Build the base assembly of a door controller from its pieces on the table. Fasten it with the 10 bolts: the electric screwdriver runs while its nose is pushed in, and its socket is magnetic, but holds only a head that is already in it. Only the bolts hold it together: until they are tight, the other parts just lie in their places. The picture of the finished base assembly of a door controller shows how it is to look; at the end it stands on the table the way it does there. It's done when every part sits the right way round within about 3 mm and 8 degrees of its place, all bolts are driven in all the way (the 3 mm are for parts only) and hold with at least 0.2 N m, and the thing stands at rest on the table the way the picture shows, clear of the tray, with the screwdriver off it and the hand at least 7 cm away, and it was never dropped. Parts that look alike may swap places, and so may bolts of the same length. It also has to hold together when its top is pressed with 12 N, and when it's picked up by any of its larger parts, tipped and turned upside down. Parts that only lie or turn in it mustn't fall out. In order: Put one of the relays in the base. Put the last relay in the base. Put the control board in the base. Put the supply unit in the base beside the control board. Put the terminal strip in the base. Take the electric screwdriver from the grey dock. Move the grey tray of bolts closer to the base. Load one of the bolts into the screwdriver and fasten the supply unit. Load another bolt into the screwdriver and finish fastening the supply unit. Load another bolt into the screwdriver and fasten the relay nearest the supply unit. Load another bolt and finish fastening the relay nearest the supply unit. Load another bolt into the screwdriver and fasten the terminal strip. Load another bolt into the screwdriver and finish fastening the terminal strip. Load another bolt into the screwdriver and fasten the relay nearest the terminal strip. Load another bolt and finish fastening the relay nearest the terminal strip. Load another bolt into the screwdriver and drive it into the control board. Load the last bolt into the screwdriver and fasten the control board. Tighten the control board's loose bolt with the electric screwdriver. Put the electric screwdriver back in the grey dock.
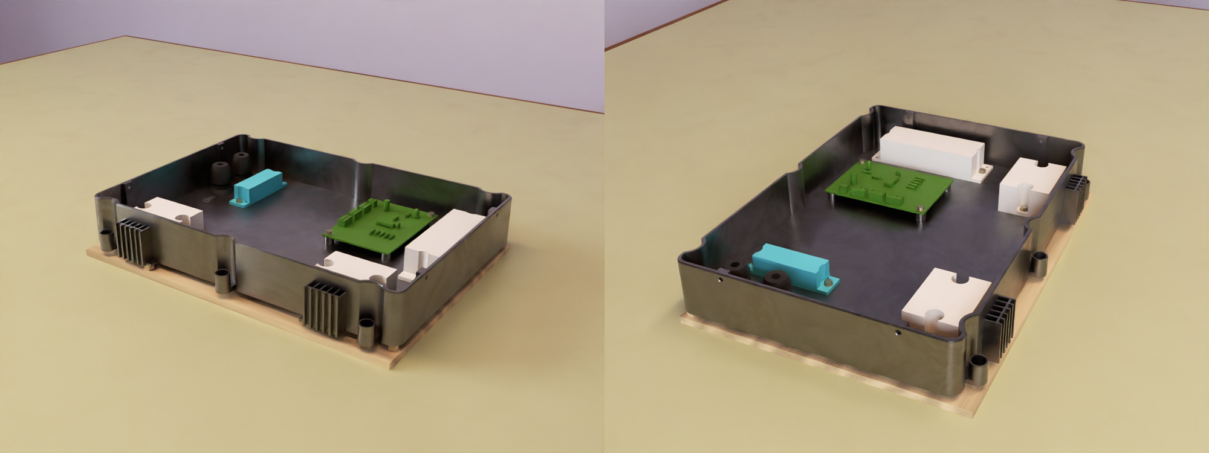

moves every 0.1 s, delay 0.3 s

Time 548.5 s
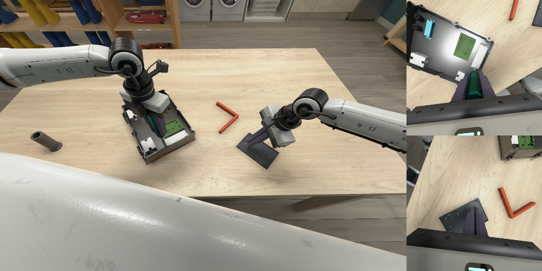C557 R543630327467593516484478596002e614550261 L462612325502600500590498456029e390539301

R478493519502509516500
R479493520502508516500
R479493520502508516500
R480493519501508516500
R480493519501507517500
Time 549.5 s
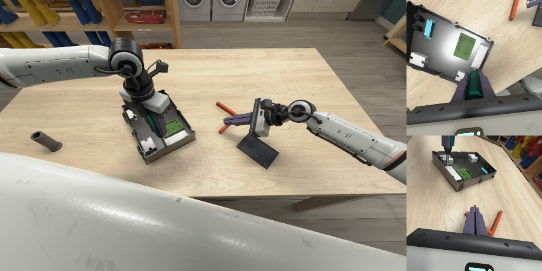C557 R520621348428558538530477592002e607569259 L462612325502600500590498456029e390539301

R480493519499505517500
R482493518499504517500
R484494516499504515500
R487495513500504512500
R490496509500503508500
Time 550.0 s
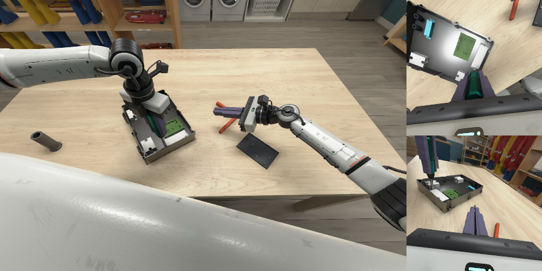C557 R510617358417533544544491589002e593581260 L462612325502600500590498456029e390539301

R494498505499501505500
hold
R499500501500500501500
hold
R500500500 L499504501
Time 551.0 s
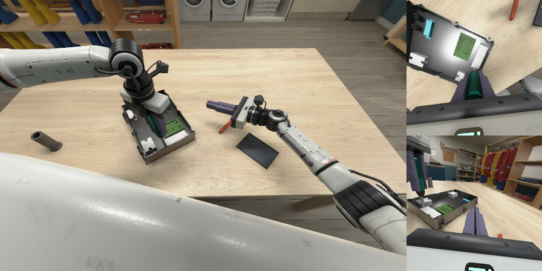C557 R505614363414518548548500587002e585586261 L462612325502600500590498456029e390539301

hold
hold
hold
L499504500
hold
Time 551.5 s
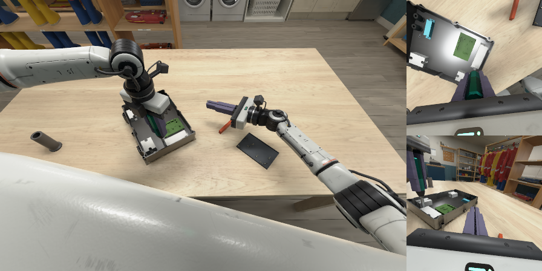C557 R505614363414518548548500587002e585586261 L462612325502600500590498456029e390539301

hold
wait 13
L499502501
L499501501
L499496501
L499489500
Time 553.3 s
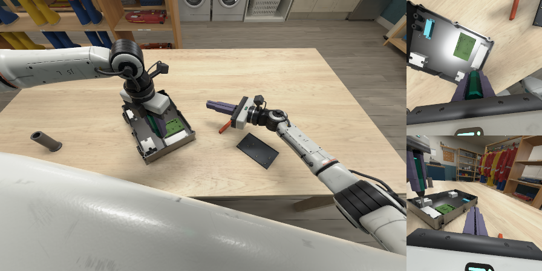C557 R505614363414518548548500587002e585586261 L462612325502600500590499456029e390539301

L499478500
L501469498
L501470497
L499478497
L499488498
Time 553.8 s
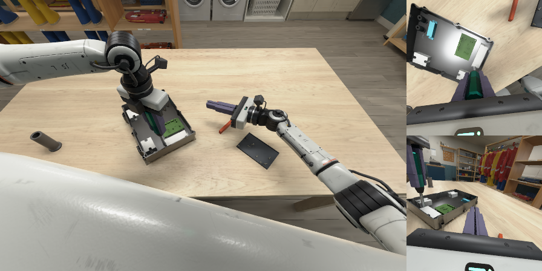C557 R505614363414518548548500588002e585586261 L462605325501600501590499456029e390536300

L500495499
hold
hold
hold
hold
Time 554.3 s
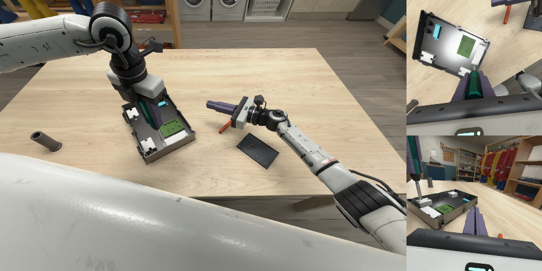C557 R505614363414518548548500587002e585586261 L462597324501600500590499456029e390534300

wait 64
L502498502
L507496506
L514493512
L522489519
L529486525e530491520
Re502499500 L534483530
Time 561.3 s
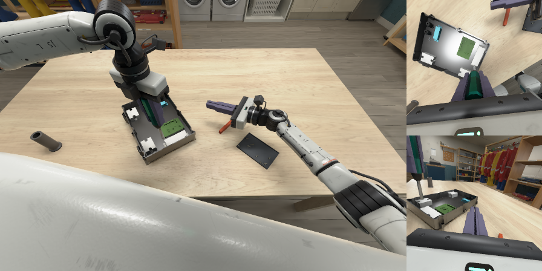C557 R505615363414518548548500587002e585586261 L465596327501600500590499456029e393534303

L535484531e538491520
Re504504500 L535486530
L535483530501500499500
L535484529
L535482531
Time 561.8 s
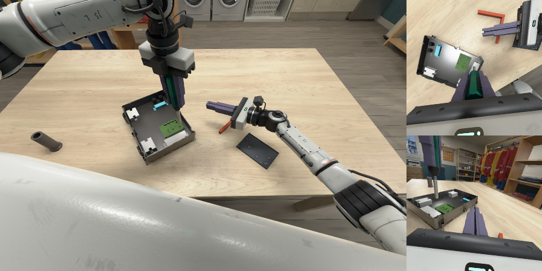C557 R505615363414518548548500587002e585585261 L483589342501600500590499456029e413530314

L534484530
L529487525
L523493519
L514498513
L507501507
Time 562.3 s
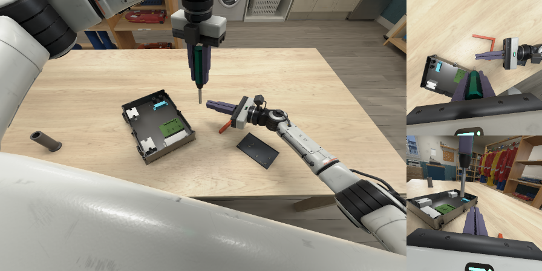C557 R505614363414518548549500587002e585585261 L501580358501600499590498456029e438525319

L502501503
hold
hold
hold
hold
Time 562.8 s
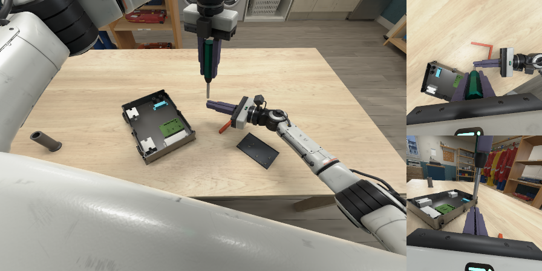C557 R505614363414518548548500587002e585585261 L506580361502600500590499456029e444525319

hold
hold
L500499500
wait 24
L500500500
L500504502500501500500
L499509503500502500500
L500511503500503500500
L500510503500503500500
L500507501500503500500
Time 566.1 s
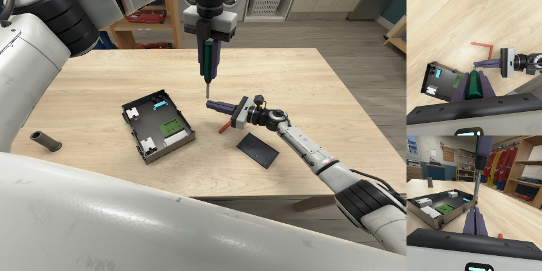C557 R505614363414518548548500587002e585585261 L505582362502600500589499455029e444526319

L500503500500503500500
L500500500500505500500
L499500500500506500500
L499500500500506500500
L499500499500506501500
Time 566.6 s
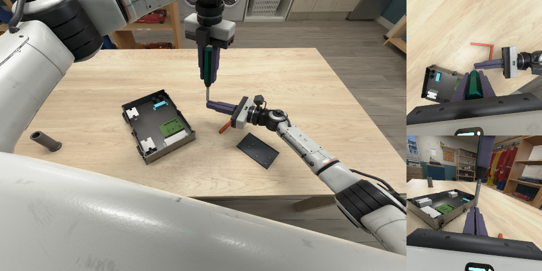C557 R505614363414518548548500587002e585585261 L505586363502600499586498448029e444527319

L500500499501506501500
L500500499500507500500
L499499500500506500500
L499499500500506500500
L500499500500507501500
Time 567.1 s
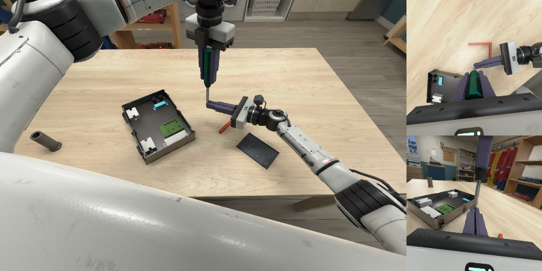C557 R505614363414518548548500588002e585585261 L505586363502600500579499438029e444528319

L500499500500506501500
L500499500500506501500
L499499500500505500500
L499500500500500500500
L500500500500497501500
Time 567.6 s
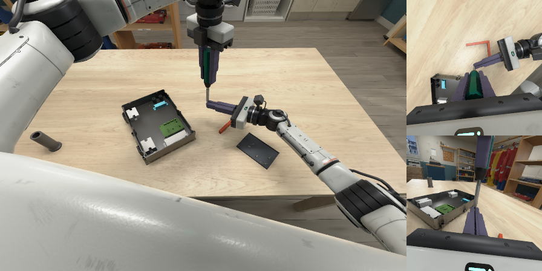C557 R505614363414518548548500587001e585585261 L505586363502600500571499429029e444527319

L500499500500497501500
hold
hold
hold
hold
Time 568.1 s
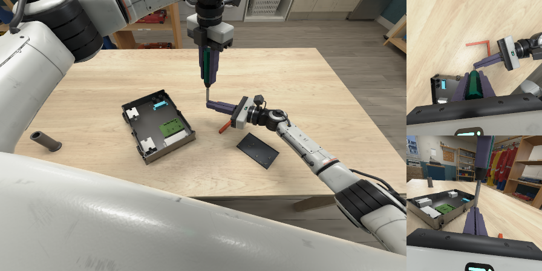C557 R505614363414518548548500588001e585585261 L505586363502600500572498431029e444528319

hold
hold
hold
hold
hold
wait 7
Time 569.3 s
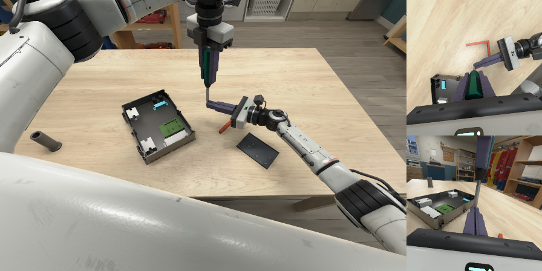C557 R505614363414518548548500587001e585585261 L505586363502600500572498431029e444528319

hold
hold
hold
hold
hold
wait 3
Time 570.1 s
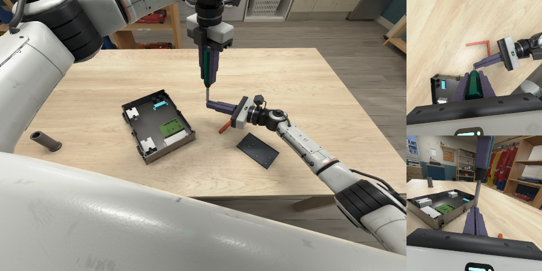C557 R505614363414518548548500587001e585585261 L505586363502600500572498431029e444528319

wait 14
R500500500500500500515
R500500500500500500510
hold
L500499499
hold
hold
hold
hold
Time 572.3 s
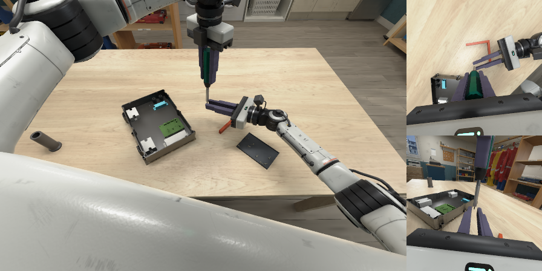C557 R505614363414518548548500587011e585585261 L505586363501600500572499431029e444528319

R501500499
R502499498 L500498500
R505499496500500499500 L499497499
R509499494500500498500 L498495497
R513501491501499496500 L495495493
R515503488502498492500 L489498486
R517504486502497488500 L482504479
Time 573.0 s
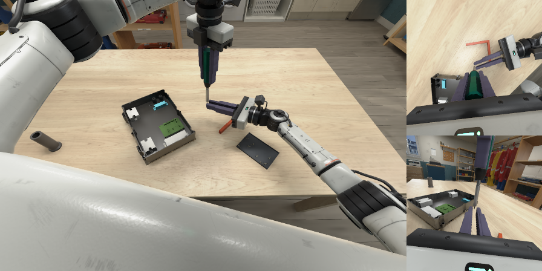C557 R507614362414519548548499587011e588585259 L505586362501600500572499431029e443527319

R517505485503496485500 L476511472
R516507485503495483500 L473516468e460507495
R515508485503495482500e522477501 L473518466
R515508485503494482500 L475517469e466508491
R515510484502494483500e519479503 L479517474
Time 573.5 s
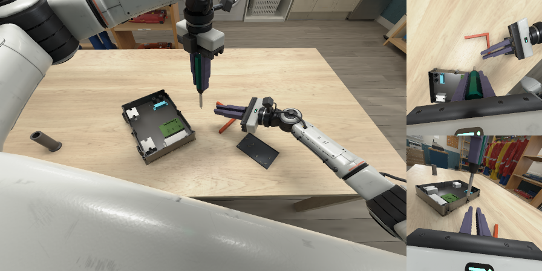C557 R515617355418535545543486589011e601577257 L496589352502600501572499431029e426530318

R515506486502493483500 L486512482e482504494
R516510484501492483500 L492510489
R517505486502492484500 L497503497
R516508485501492483500 L499502498
R516507486500491483500
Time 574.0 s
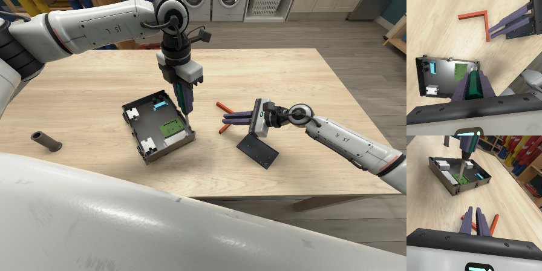C557 R523621346429559538525470592011e610565258 L485598338502600500572499431029e412534314

R516507485500491484500
R518508484500491484500
R518507484499490484500
R517506485498489485500
R516506485498489485500
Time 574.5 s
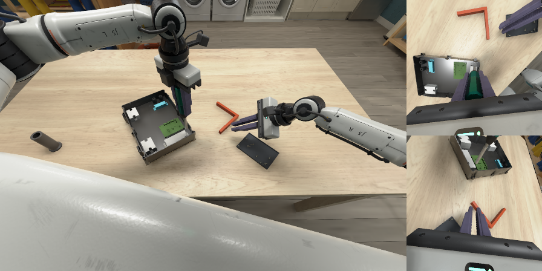C557 R532626338445578529499464593011e614556259 L484599338501600500572499431029e412534314

R516506484498489485500
R516506484498489485500 L500499500
R517507484497489486500
R516506484496488486500
R517506483495488486500
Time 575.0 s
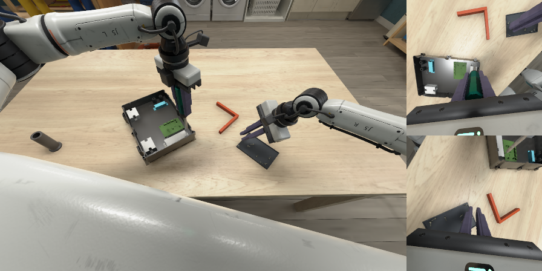C557 R542629329465592518471471591011e613550262 L484599338501600500572499431029e412534314

R518505483495488487500
R517505485495489488500
R515504487495490489500
R512503491496492491500
R509502494498494493500
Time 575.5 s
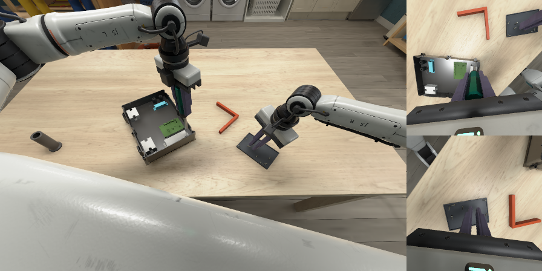C557 R551633320487599505445489583011e611547266 L484599338501600500572499431029e412534314

R505502497499497496500
R502501498
hold
hold
R500500500
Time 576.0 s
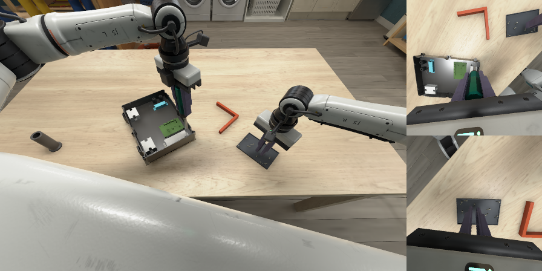C557 R556634316500600499436500577011e609545268 L484599338501600500572499431029e412534314

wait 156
R500502500 L500503500
R499505500500502500500 L500508500
R499509500500503500500 L500513501
R500511500500503500500 L500516502
R500510500500502500500 L500515501
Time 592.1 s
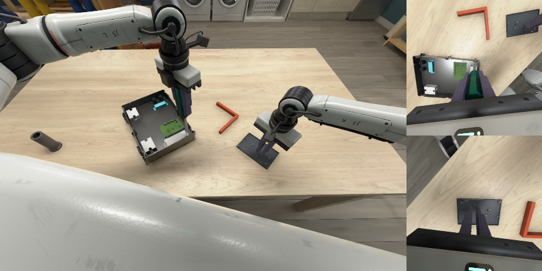C557 R556635316499600499437500577011e609546268 L484600338501600500572499431029e412535314

R500509500500502500500 L500511500
R500506500 L500507500
R500503500500500500496 L500505500
R500501500 L500504500
R500501499500500500496
